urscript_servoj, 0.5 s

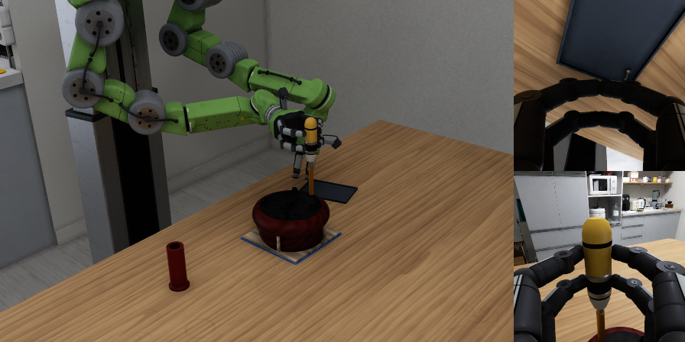R joints -44 -22 67 47 -62 -90 -155, 573 -59 273, 85 -53 0, -53 -85 -1, 22, tips 19 -20 145, 18 18 144, -18 18 144, -18 -20 145. L joints -1 -30 91 23 44 -116 156, 420 170 36, -17 -9 -98, 45 -89 0, 0, tips 18 6 130, 18 -5 130, -18 -5 129, -18 5 130. Torso joints 717. Base. Camera 1258 -1321 883, -50 75 -43, 84 54 -4
servoj([-0.7694, -0.3822, 1.1764, 0.8210, -1.0906, -1.5783, -2.7079]) # right
rq_move(210) # right
set_thumb([0.019, -0.020, 0.145]) # right
set_index([0.018, 0.018, 0.144]) # right
set_middle([-0.018, 0.018, 0.144]) # right
set_ring([-0.018, -0.020, 0.145]) # right
servoj([-0.0166, -0.5170, 1.5906, 0.4009, 0.7632, -2.0225, 2.7302]) # left
rq_move(255) # left
set_thumb([0.018, 0.006, 0.130]) # left
set_index([0.018, -0.005, 0.130]) # left
set_middle([-0.018, -0.005, 0.129]) # left
set_ring([-0.018, 0.005, 0.130]) # left
set_torso([0.717])
set_base([0.000, 0.000, 0.0000])

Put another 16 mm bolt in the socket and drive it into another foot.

rq_move(240) # right
set_thumb([0.019, 0.006, 0.132]) # right
set_index([0.017, -0.018, 0.124]) # right
set_middle([-0.019, -0.020, 0.122]) # right
set_ring([-0.018, 0.020, 0.120]) # right
servoj([-0.0166, -0.5179, 1.5910, 0.4014, 0.7631, -2.0223, 2.7302]) # left
set_thumb([0.018, -0.003, 0.125]) # left
set_index([0.018, 0.008, 0.122]) # left
set_middle([-0.018, 0.007, 0.122]) # left
set_ring([-0.018, -0.007, 0.123]) # left
set_base([0.000, 0.000, -0.0002])
